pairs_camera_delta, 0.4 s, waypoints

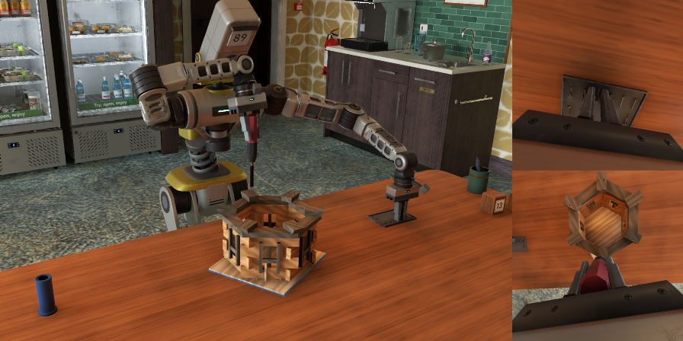R -8 -104 1639, 17 98 12, -77 21 -60, 30. L 508 164 1941, -1 94 34, -88 15 -45, 12. Base. Camera 827, 1 -94 -34

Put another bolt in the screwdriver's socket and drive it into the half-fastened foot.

R: position x=+0 y=+3 z=+1 rotation rx=+0.1 ry=-0.1 rz=+0.2 grip=-30 | L: position x=+0 y=+2 z=+1 rotation rx=+0.0 ry=+0.0 rz=+0.0 grip=-12 | base forward=+0 left=+0 turn_left=+0.0
